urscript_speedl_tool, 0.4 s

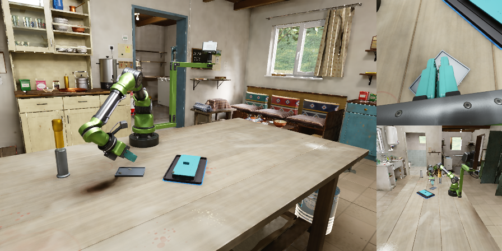R -218 367 854, 48 65 58, 77 0 -63, 8. Camera 438, 1 25 97, 100 -3 0

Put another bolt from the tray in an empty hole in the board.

speedl(in_tool([0.124, 0.119, 0.118, 0.22, -0.74, -0.24]), a=5)
rq_move(254)
